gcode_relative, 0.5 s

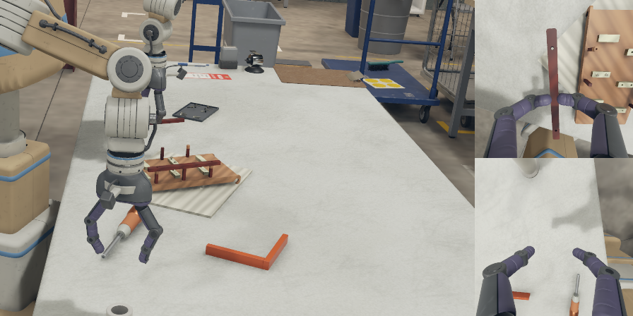R 490 -419 112, 0 0 -100, -100 -2 0, 62, tips 0 -40 146, 0 39 146. L 284 246 100, 0 1 -100, 72 -69 0, 7, tips 0 13 130, 0 -11 129. Base. Camera 927 -1496 739, -22 91 -36, 96 26 9

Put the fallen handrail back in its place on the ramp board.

T1 G91 G1 X0.0 Y0.0 Z0.0 A0.0 B0.0 C0.0 S62.3
T2 G91 G1 X28.1 Y-29.1 Z-6.6 A0.6 B-0.6 C-1.8 S0.0
